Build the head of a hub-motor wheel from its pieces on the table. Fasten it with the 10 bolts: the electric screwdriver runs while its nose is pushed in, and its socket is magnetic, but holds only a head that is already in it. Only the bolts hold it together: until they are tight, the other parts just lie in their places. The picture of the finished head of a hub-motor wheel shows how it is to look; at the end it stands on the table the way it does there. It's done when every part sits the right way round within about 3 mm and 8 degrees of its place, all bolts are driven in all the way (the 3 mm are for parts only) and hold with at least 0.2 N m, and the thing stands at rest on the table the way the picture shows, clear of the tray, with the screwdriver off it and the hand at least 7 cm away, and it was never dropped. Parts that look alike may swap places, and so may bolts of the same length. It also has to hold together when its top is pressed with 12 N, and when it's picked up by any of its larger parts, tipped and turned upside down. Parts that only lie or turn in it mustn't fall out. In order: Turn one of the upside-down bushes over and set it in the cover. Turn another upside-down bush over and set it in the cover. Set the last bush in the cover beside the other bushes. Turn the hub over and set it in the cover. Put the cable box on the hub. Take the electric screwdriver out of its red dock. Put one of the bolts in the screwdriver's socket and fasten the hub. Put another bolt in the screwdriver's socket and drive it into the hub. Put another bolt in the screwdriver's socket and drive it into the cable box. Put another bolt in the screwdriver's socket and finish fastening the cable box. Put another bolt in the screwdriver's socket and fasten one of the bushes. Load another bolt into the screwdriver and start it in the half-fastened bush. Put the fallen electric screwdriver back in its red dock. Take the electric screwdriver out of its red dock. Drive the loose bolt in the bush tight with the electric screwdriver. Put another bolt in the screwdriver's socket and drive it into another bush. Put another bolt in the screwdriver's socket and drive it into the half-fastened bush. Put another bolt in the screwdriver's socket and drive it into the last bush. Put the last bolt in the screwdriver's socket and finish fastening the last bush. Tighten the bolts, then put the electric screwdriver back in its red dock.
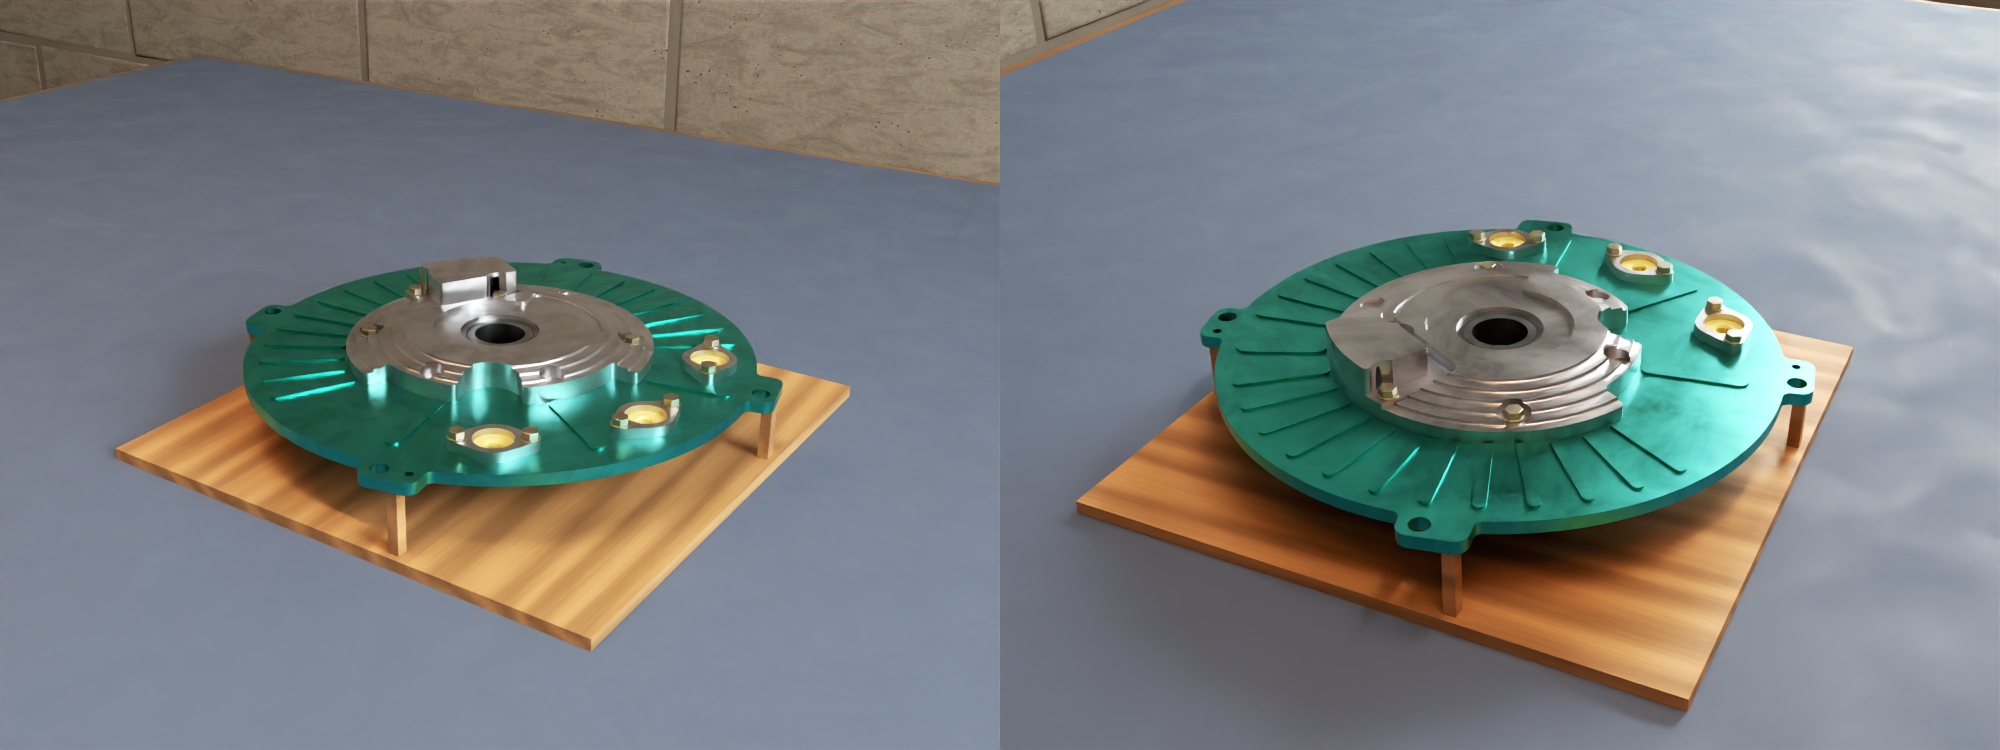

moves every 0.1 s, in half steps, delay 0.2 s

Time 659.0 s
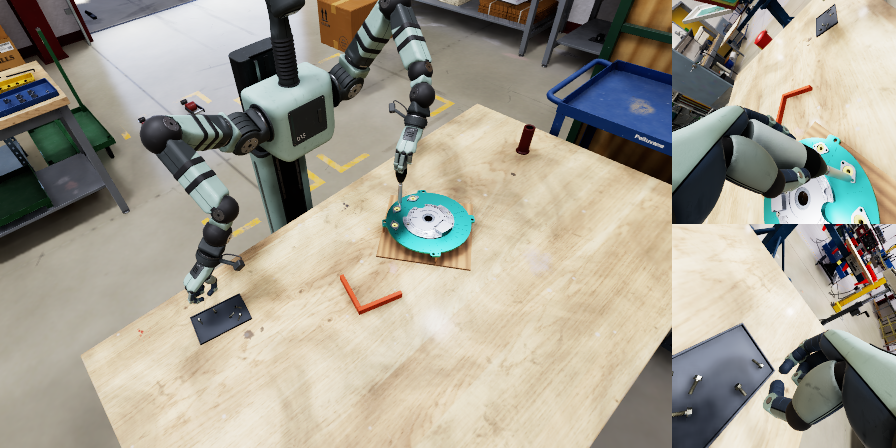C546 R395731407500600501424501436003t514528590i515551592m505536562r491534556e386634456 L533696492494600499540503592027t512481604i519441605m505442605r492464547e533611574

L499492504
hold
L499494502
hold
hold
